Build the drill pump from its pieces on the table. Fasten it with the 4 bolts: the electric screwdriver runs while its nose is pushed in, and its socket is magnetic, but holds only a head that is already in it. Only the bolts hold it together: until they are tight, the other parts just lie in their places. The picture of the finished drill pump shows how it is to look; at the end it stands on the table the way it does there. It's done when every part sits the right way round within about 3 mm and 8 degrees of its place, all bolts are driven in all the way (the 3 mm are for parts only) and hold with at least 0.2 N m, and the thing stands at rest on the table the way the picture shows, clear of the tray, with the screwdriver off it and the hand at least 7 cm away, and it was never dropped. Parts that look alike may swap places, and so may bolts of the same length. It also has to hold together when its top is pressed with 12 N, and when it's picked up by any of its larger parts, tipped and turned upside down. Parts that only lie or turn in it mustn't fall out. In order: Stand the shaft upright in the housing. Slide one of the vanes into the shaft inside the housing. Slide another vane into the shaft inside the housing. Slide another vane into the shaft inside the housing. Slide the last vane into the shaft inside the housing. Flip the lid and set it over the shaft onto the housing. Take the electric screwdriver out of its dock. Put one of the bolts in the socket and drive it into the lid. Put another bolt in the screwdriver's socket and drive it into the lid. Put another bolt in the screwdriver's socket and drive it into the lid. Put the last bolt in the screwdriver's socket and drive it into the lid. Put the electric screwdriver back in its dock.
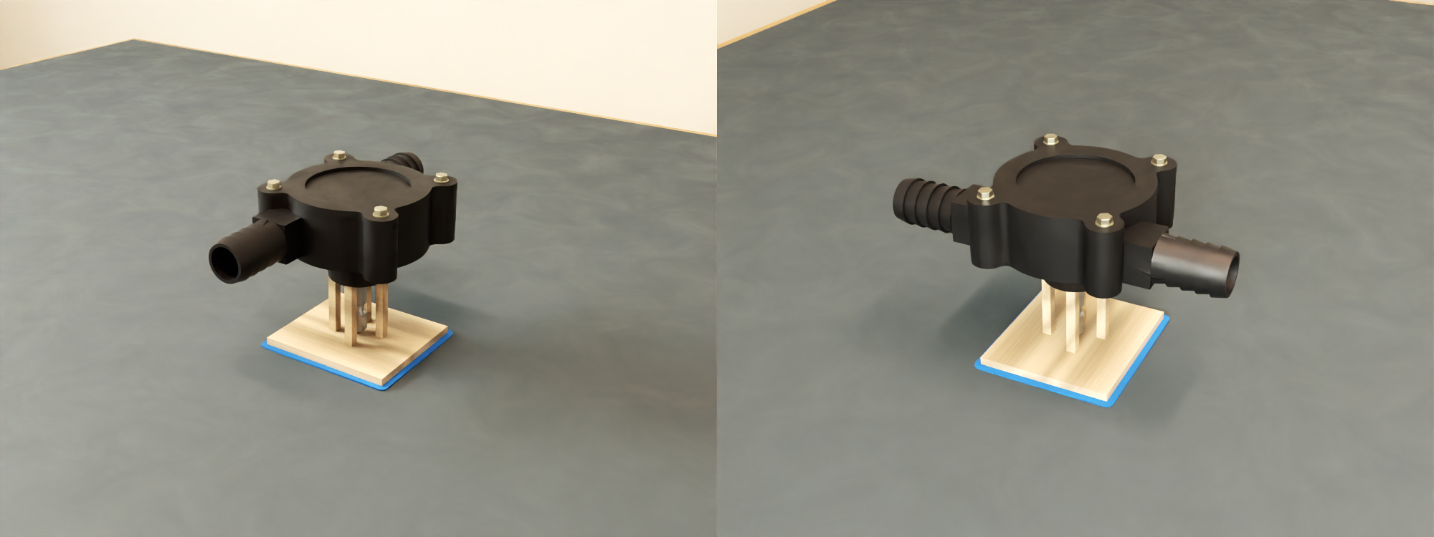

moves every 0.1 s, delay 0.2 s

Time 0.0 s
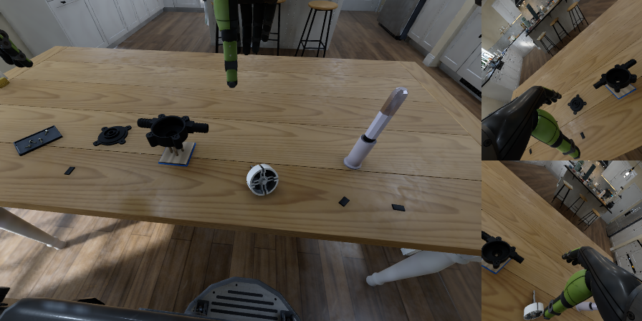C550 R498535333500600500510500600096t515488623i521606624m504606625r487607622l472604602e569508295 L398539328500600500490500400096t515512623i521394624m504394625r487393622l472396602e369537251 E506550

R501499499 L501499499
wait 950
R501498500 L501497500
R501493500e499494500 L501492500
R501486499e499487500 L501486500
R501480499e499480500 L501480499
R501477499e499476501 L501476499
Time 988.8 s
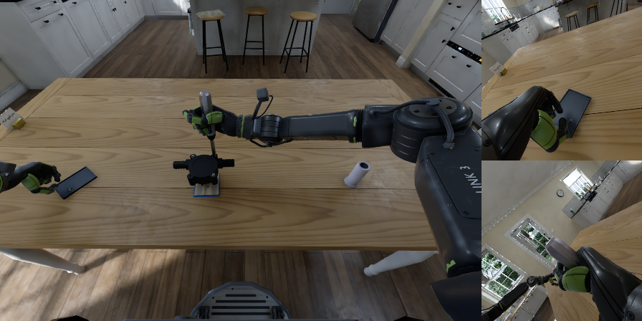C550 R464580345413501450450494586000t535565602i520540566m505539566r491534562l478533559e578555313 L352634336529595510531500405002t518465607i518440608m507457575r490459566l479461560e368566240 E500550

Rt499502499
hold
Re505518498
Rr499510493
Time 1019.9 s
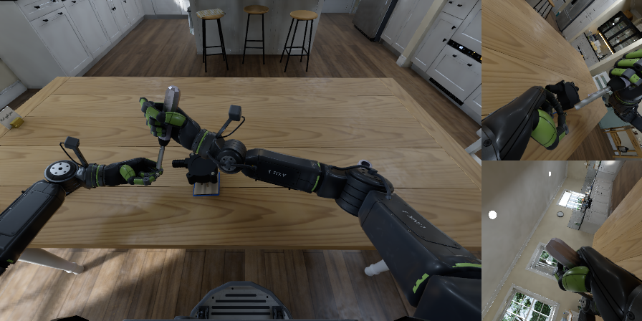C550 R445562333416457466462502592000t535565602i520540566m505539566r490534562l478533558e565591305 L444611328592512463468468411000t518459605i519446607m507455563r489457556l478458551e382597249 E500550

L501496499
hold
Rt499502499 L501499499
hold
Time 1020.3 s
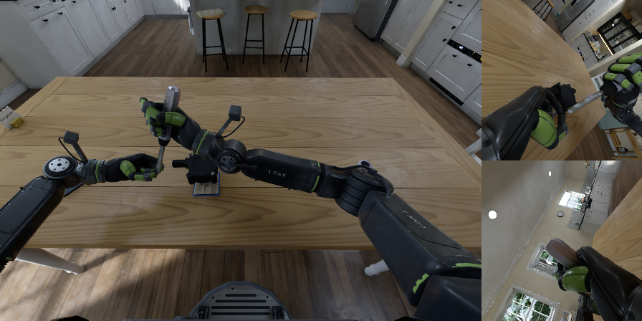C550 R445562333416457466462502592000t535565601i520540566m506539566r491534562l478533558e565591305 L445609329592512463469468411000t518459606i519446607m507455563r489457556l478458551e381597249 E500550

Rm500505489
hold
Rl501508492
hold
Rm499506489
Li504518486
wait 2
Lt502483488
hold
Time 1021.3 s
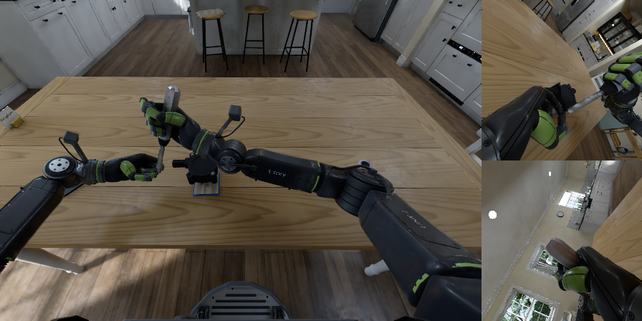C550 R445562333416457466462502592000t535565602i520540566m505539566r491534562l478533559e565591305 L445609329592512463469468411000t518459606i519446607m507455563r489457556l478458551e382597249 E500550

Rl500508492
hold
Rm500505489
hold
Rr499511494
hold
hold
hold
Rm501505489
Rt499503499
hold
Rr499510493
hold
hold
hold
Rm500505489
hold
hold
hold
Rm499505489
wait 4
Rt499503498
L501498499
L501495500500500499500
Rm500506489 L501493501500500498500
Rt500503497 L502494501
L503494500
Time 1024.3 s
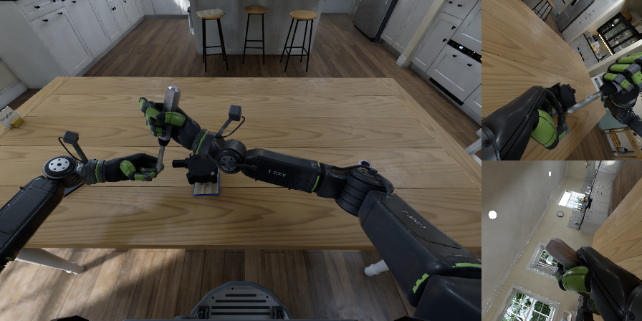C550 R445562333416457466462502592000t534565602i520540566m505539566r491534562l478533559e565591305 L445608329592511463468468411000t518459606i519446607m507455563r489457556l478458551e382597250 E500550

L502494500
L502494500
L503495499
Rt499502499 L503497498t503483488
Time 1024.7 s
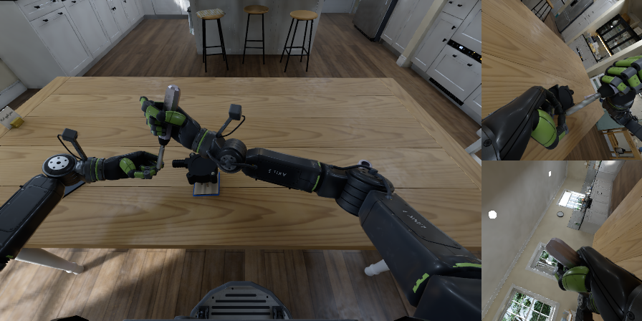C550 R445561333416457466462501592000t535566601i520540566m505539566r491534562l478533559e565591305 L445606329592510463468468411000t518459606i519446607m507455563r489457556l478458551e382597250 E500550

L503498499i504518485
Rm501505489 L503498500501497501500
L502497500504491502500
L500496499507486503500
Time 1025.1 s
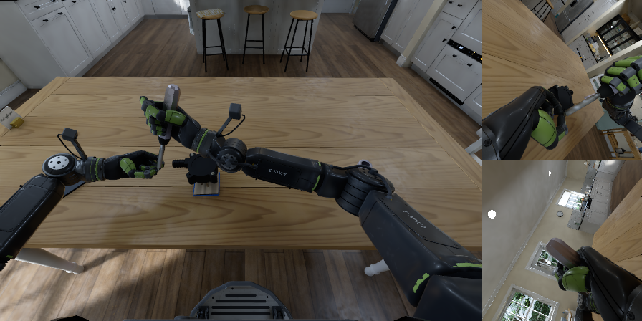C550 R445561334416458466462502592000t535566601i520540566m505539566r491534562l478533559e566591305 L446606330593510464469468411000t517459606i519446607m507455563r489457556l478458551e382597249 E500550

L500496497507484504500
L500496496507484504500
R500501498t499502499m500505489 L502497496507484504500
L503498497507484504500
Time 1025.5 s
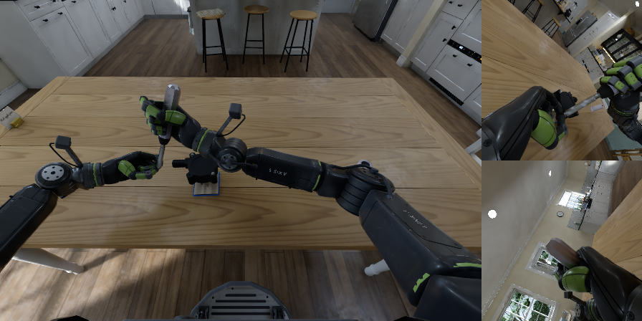C550 R445561333416458466462501592000t535566601i520540566m506539566r491534562l478533559e566591305 L446606330597517485489475404000t517459606i519446607m507455563r489457556l478458551e378594238 E500550

L504498498507484504500
L503498499507484504500
Rm499505489 L502498500507484504500
L501497499507484504500
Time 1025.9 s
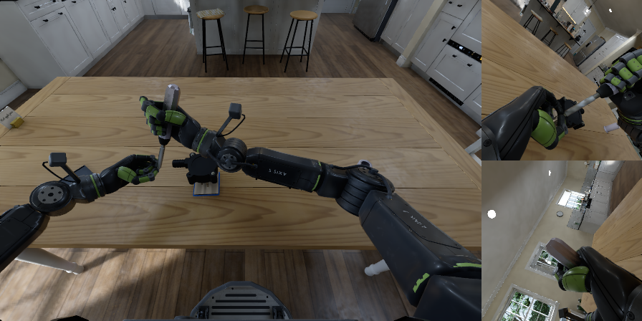C550 R445561334416458466462502592000t535565602i520540566m506539566r491534562l478533559e566591305 L446606331597523511514486402000t517459605i519446607m507455563r489457556l478458551e375588230 E500550

Rt499502499i500504489 L502497497507484504500
L499498497507483505500t504483489e590633434
L500498497507482505500e624682411
L502497497509479505500e653706401
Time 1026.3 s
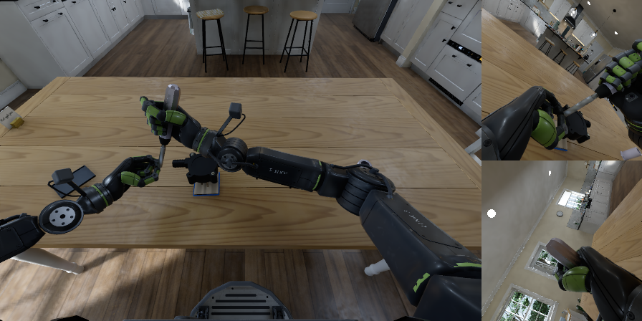C550 R445561334416459466462502592000t535565602i520540566m505539566r491534562l478533559e566591305 L446606331591526534536496407000t517459605i519446607m507455563r489457556l478458551e368566238 E500550

Re498500500 L503497497512472507500e681720394
Re495507499 L495500494510467509500t503483488i504517488e703706396
Re491511501 L487501491507465512500e714671413
Rm500506489e491507503 L486495492504468513500e708632435
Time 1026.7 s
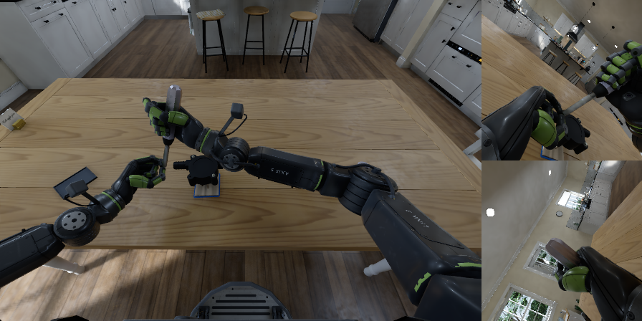C550 R447564335414463466462503593000t534565602i520540566m505539566r491534561l478532558e567592304 L451608333587519546546505411000t518459605i519445606m507455563r489457556l478458551e380596226 E500550

Ri501505490e492507503 L487496492499477511500e677594459
Re493508502 L489498494e634562480
Re496507502 Le584538500
Re498505503 Le561530507
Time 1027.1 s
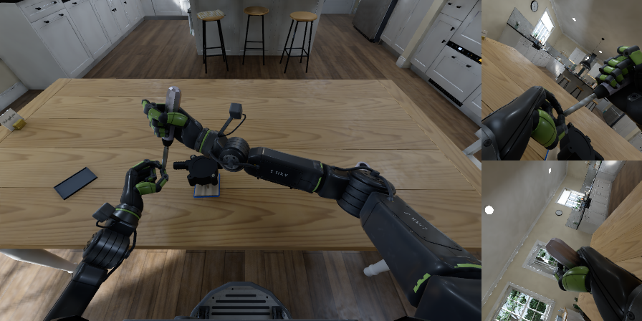C550 R445564334415460465462502592000t534565602i520540566m505539566r491534562l478533559e565593304 L446608333562521576574517435000t517459605i519445607m507455563r489457556l478458551e417621209 E500550

Re499504503 Le560530507
Re499504503 Le560530507
Re499504503 L500492499e560530507
Re499504503 Le560530507
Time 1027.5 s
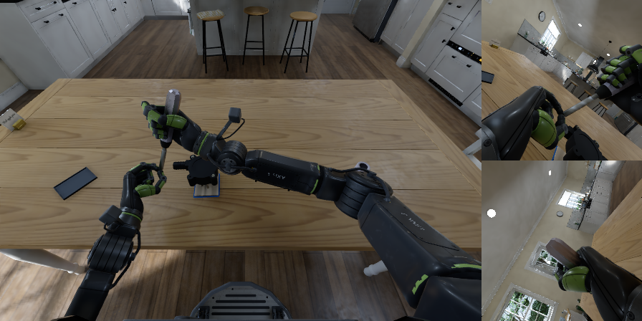C550 R445564334415459466462502593000t534565602i520540566m505539566r491534562l478533559e565593304 L446609332561521576574518436000t517459605i519445607m507455563r489457556l478458551e418621208 E500550

Re499504503 Le559529507
Re499504503 Le559529507
Re499504503 Le559529507
Re499504503 Le559529507
Re499504503 Le559529507
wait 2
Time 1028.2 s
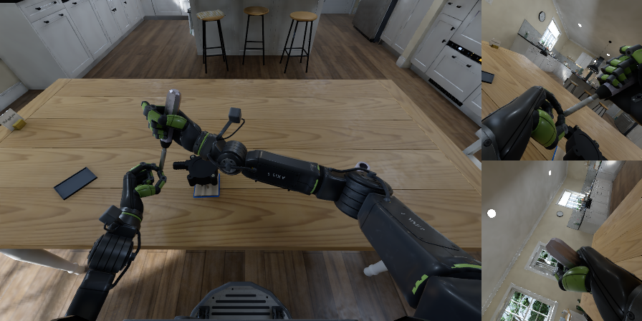C550 R445564334416459466462501593000t534565602i520540566m505539566r491534562l478533559e565593304 L446609333561521576575518436000t517459605i519445607m507455563r489457556l478458551e418622208 E500550

hold
hold
Rt500503498m501506489
hold
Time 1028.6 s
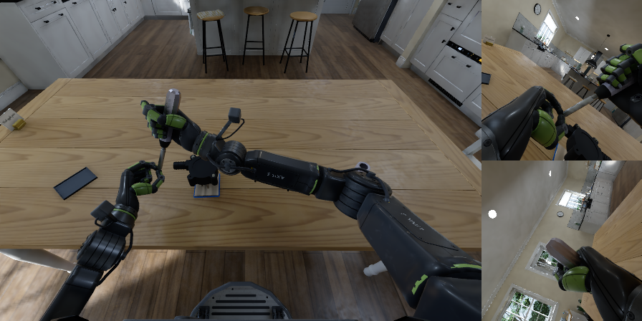C550 R445564334416458466462501592000t534565602i520540566m505539566r491534562l478533559e565593304 L445608332565525572571516431000t517459605i519445607m507455563r489457556l478458551e406616211 E500550

hold
hold
hold
Rt499503498m500506489
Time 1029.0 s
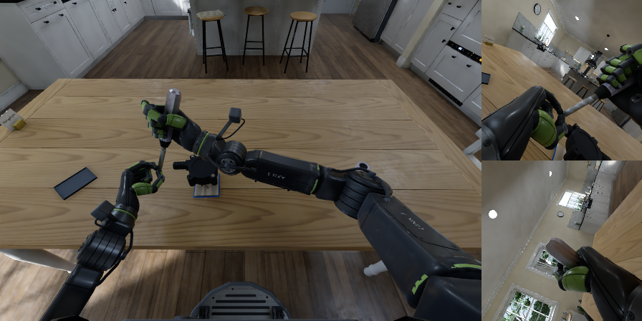C550 R445563334416458466462501592000t535565602i520540566m506539566r491534562l478533559e565593304 L445608332565525572571516431000t517459605i519445607m507455563r489457556l478458551e406616211 E500550

Rr498510493
Rm499506489
hold
hold
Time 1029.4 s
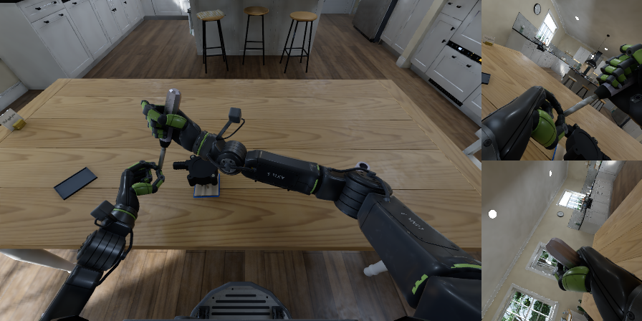C550 R445563334416458466462501592000t535565602i520540566m506539566r490534562l478533559e565593304 L445608332565525572571516431000t517459605i519445607m507455563r489457556l478458551e406616211 E500550

hold
Rl500507491
hold
hold
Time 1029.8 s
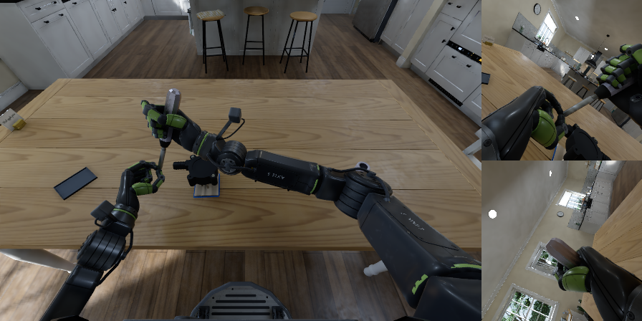C550 R445563334416458466462501592000t535565602i520540566m505539566r490534562l478533559e565593304 L446608332565524572571516431000t517458605i519445607m507455563r489457556l478458551e406617211 E500550

Rr499511493l500508492
hold
hold
hold
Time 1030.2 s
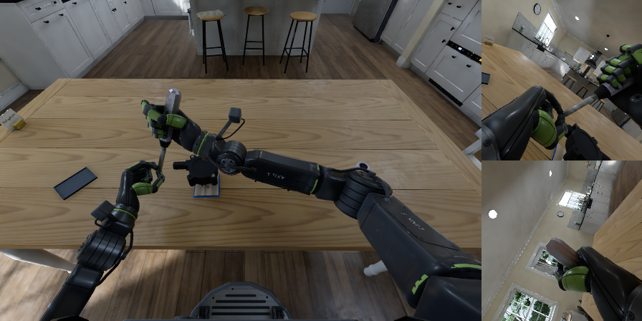C550 R445563334416458466462501592000t535565602i520540566m505539566r490534561l477532558e565593304 L446608332565524572571516431000t517458605i519445607m507455563r489457556l478458551e406617211 E500550

hold
Ri500505491
hold
hold
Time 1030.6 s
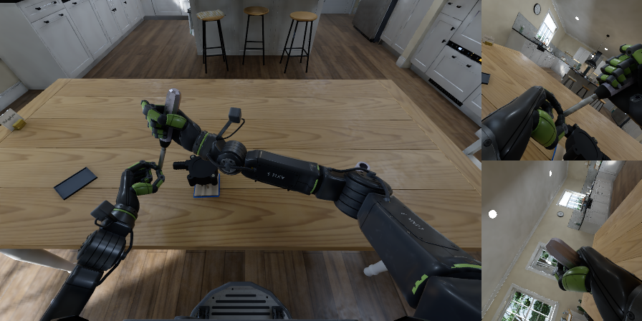C550 R445563334416458466462501592000t535565602i520540566m505539566r490534562l477532558e565593304 L446608332565524572571516431000t517458605i519445607m507455563r489457556l478458551e406617211 E500550

hold
hold
hold
hold
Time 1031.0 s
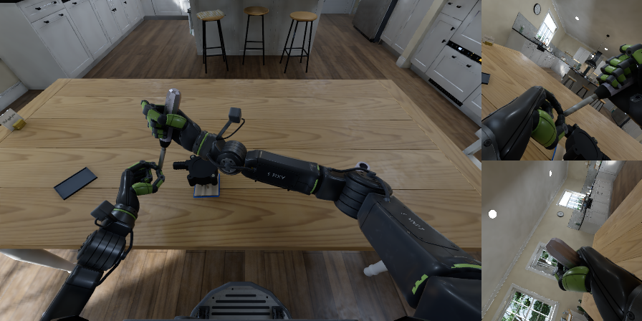C550 R445563334416458466462501592000t535565602i520540566m505539566r490534562l477532558e565593304 L446608332565524572571516431000t517458605i519445607m507455563r489457556l478458551e406617211 E500550

Rr499511494
Rt499503499l501508492
Ri501505490
Li504518486
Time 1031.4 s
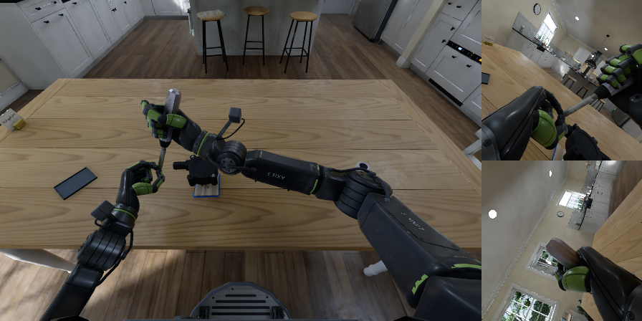C550 R445563334416458466462501592000t535565602i520540566m505539566r491534562l477532558e565593304 L446608332565524572571516431000t517458605i519445607m507455563r489457556l478458551e406617211 E500550

hold
hold
hold
hold
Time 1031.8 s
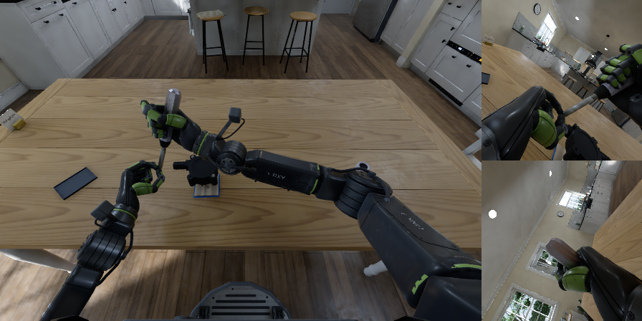C550 R445563334416458466462501592000t535565603i520541566m505539566r491534562l478533559e565593304 L446608332565524572571516431000t517458605i519446607m507455563r489457556l478458551e406617211 E500550

Rr499510493
Rt499503497
Rm500505489 Li504517487
hold
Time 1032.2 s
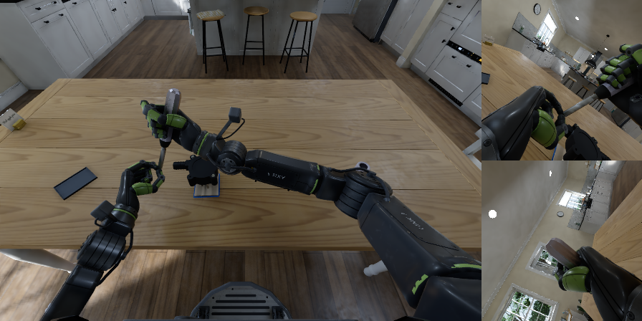C550 R445563334416458466462501592000t535565603i520541566m505539566r491534562l478533559e565593304 L446607332565524572571516431000t517459605i519446607m507455563r489457556l478458551e406617211 E500550

hold
hold
hold
hold
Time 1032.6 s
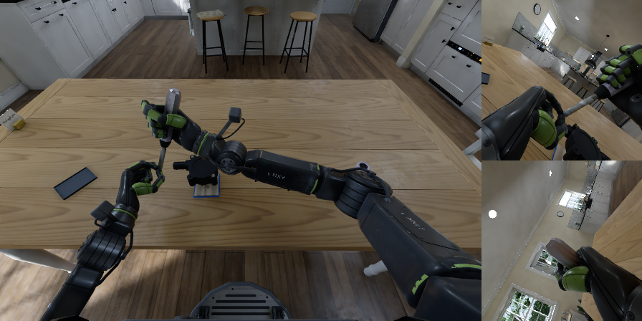C550 R445563334416458466462501592000t534566601i520541566m505539566r491534562l478533559e565593304 L446607332565524572571516431000t517459605i519446607m507455563r489457556l478458551e406617211 E500550

hold
Rt499503499
Rl500508492
hold
